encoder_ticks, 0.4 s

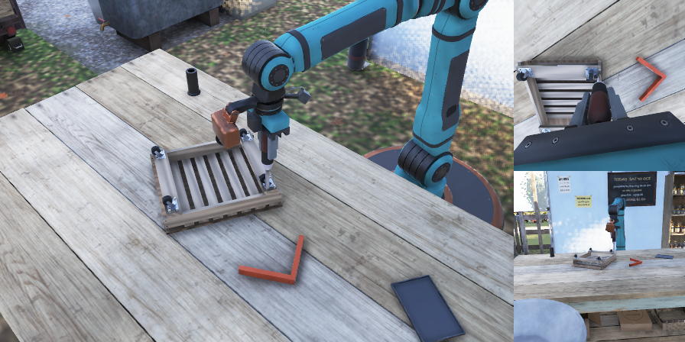R joints 15 3 97 0 81 0, 661 -167 202, -1 0 -100, 27 96 0, 30. Base. Camera 1260 389 889, -52 -52 -68, -69 72 -1
2224,2078,3147,2045,2968,2050,30,0,0,2048

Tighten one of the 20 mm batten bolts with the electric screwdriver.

2224,2078,3152,2046,2961,2050,0,0,0,2048
